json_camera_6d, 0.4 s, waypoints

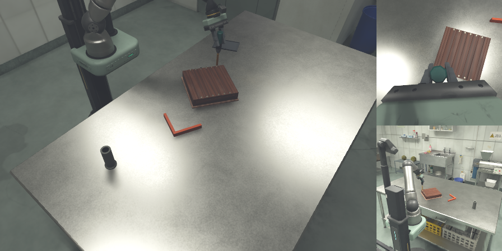R 154 -398 1336, 29 88 38, -81 44 -39, 28. Base. Camera 933, 0 -66 -75
{"arm": {"position": [0.154, -0.398, 1.336], "rotation": [0.508, 0.199, -0.838, -0.811, 0.439, -0.388], "gripper": 0.028}, "base": [0.000, 0.000, 0.000]}

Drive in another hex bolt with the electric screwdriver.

{"arm": {"position": [0.153, -0.394, 1.341], "rotation": [0.513, 0.203, -0.834, -0.811, 0.434, -0.393], "gripper": 0.000}, "base": [0.000, 0.000, 0.000]}
